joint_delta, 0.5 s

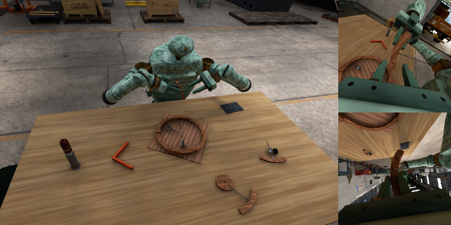R joints 99 50 -40 110 -80 84 128, 508 -108 1070, 3 91 -42, -100 0 -8, 22. L joints 105 34 -52 113 -91 69 -14, 500 -18 1057, 3 -91 -41, -97 -13 21, 42. Torso joints 117. Base. Camera 1273 -416 1631, -70 25 -66, 28 96 6

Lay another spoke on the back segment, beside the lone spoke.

R500499499499500500500478 L499501500500500500499500 B503517477
